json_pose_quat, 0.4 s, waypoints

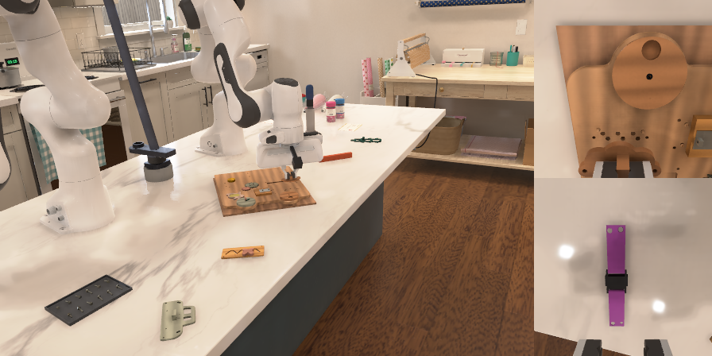R 136 -775 74, 0 3 -100, 94 34 1, 29. L 512 37 69, 0 0 -100, -75 -67 0, 7. Camera 1167 -1152 567, -49 80 -35, 86 51 -6
{"right": {"position": [0.136, -0.775, 0.074], "rotation": [0.009, -0.573, -0.819, -0.010], "gripper": 0.029}, "left": {"position": [0.512, 0.037, 0.069], "rotation": [0.001, 0.913, -0.409, 0.002], "gripper": 0.007}}

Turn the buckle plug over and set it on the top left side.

{"right": {"position": [0.130, -0.785, 0.064], "rotation": [0.000, -0.574, -0.819, -0.001]}, "left": {"gripper": 0.000}}
